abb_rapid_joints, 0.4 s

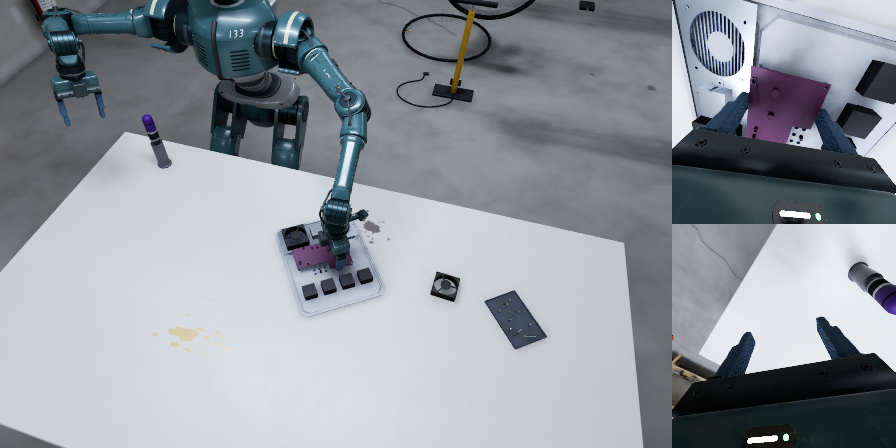R joints 95 67 -76 116 -90 97 -8, 434 -299 268, 24 0 -97, -81 56 -20, 84. L joints 84 50 -110 48 -72 75 120, 522 480 31, -9 -7 -99, 81 57 -12, 90. Torso joints 352. Base. Camera 1260 709 1136, -59 -18 -78, -29 96 0
T_ROB_R: MoveAbsJ [95.2,67.5,-75.9,115.9,-90.2,97.0,-8.0], vmax, fine, tool0;
T_ROB_R: g_MoveTo 84.4;
T_ROB_L: MoveAbsJ [84.3,50.1,-110.4,47.7,-71.8,75.3,119.8], vmax, fine, tool0;
T_ROB_L: g_MoveTo 90.0;
Set_torso [351.6];
Set_base [0.0,0.0,0.0];

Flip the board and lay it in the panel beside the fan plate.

T_ROB_R: MoveAbsJ [95.2,67.3,-75.9,115.8,-90.2,97.0,-8.0], vmax, fine, tool0;
T_ROB_L: MoveAbsJ [83.4,48.7,-109.7,44.2,-70.8,75.8,117.3], vmax, fine, tool0;
T_ROB_L: g_MoveTo 78.0;
Set_base [0.0,0.2,0.0];
